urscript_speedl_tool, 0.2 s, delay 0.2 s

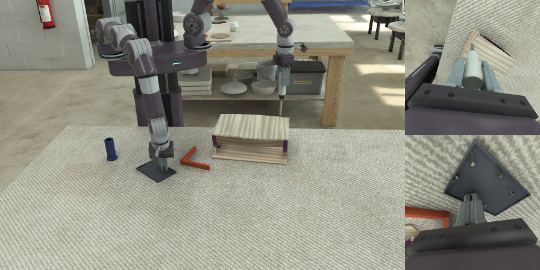R -193 822 1304, -1 97 26, -100 0 -3, 4. L 318 558 1527, -1 100 0, 15 0 -99, 34. Base. Camera 841, -2 46 89, 100 4 0

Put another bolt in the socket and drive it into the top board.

speedl(in_tool([0.000, 0.005, -0.002, 0.03, 0.01, -0.01]), a=5) # right
rq_move(251) # right
speedl(in_tool([0.000, 0.000, 0.000, 0.00, 0.00, 0.00]), a=5) # left
rq_move(190) # left
set_base([0.000, 0.000, 0.00])
